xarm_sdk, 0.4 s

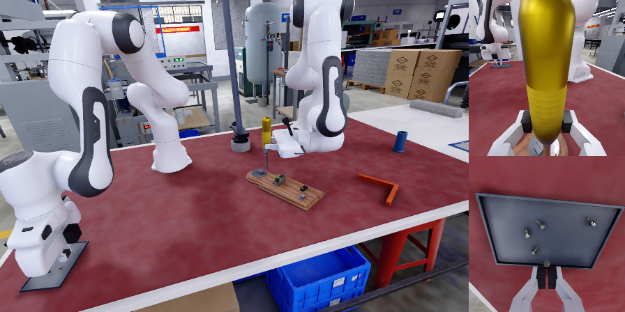R 538 -656 37, 0 0 -100, -99 12 0, 3. L 315 16 150, -26 -96 1, -96 26 0, 33. Camera 1099 -321 519, -87 22 -44, 28 96 -6
right.set_servo_cartesian([538.3, -655.6, 37.0, 179.8, 0.2, -96.7])
right.set_gripper_position(28)
left.set_servo_cartesian([315.2, 16.2, 149.7, 22.7, -89.4, 52.1])
left.set_gripper_position(355)

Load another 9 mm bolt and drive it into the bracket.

right.set_servo_cartesian([532.7, -620.2, 49.4, 176.9, 6.4, -110.2])
right.set_gripper_position(57)
left.set_servo_cartesian([315.3, 16.2, 150.3, 21.0, -89.4, 53.7])
left.set_gripper_position(0)
